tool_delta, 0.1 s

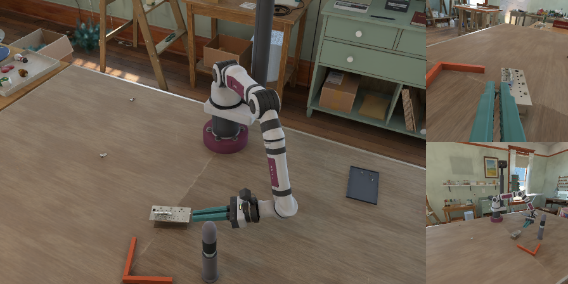R -51 869 660, -97 22 5, 5 -2 100, 6. Camera 1718, -1 67 75, 100 1 0

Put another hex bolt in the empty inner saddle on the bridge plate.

R493501519498504503494
